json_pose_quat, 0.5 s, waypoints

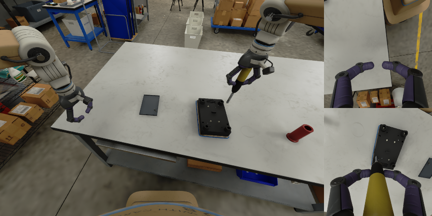R 524 -308 209, 2 4 -100, -9 100 4, 22, tips 0 -21 130, 0 18 131. L 442 331 106, 0 0 -100, -94 33 0, 16, tips 0 17 130, 0 -16 131. Base. Head 0 50. Camera 103 1 567, 64 0 -77, 0 -100 0
{"right": {"position": [0.524, -0.308, 0.209], "rotation": [0.011, -0.045, 0.999, 0.019], "gripper": 0.022, "thumb": [0.000, -0.021, 0.130], "index": [0.000, 0.018, 0.131]}, "left": {"position": [0.442, 0.331, 0.106], "rotation": [0.001, 0.577, -0.817, 0.002], "gripper": 0.016, "thumb": [0.000, 0.017, 0.130], "index": [0.000, -0.016, 0.131]}, "base": [0.000, 0.000, 0.000], "head": [0.001, 0.873]}

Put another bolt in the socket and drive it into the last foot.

{"right": {"rotation": [0.014, -0.044, 0.999, 0.021], "gripper": 0.008, "thumb": [0.000, -0.002, 0.116], "index": [0.000, -0.010, 0.112]}, "left": {"rotation": [0.001, 0.577, -0.817, 0.001], "index": [0.000, -0.017, 0.131]}, "base": [0.001, -0.004, 0.078]}
